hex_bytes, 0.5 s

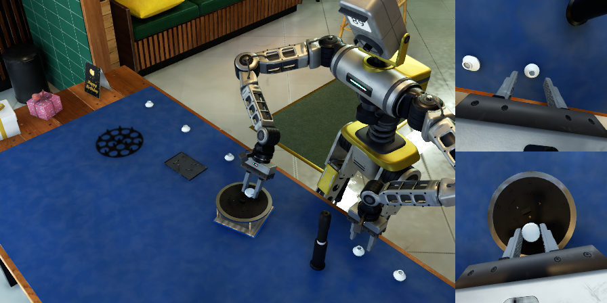R 66 1193 1234, -28 91 -32, -75 0 66, 36. L 410 1225 1039, 0 100 -1, -67 0 74, 54. Base. Camera 1280, -1 64 77, 100 1 0

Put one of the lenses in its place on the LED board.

7FC81380E800800800AF7800800800800800800830800800800
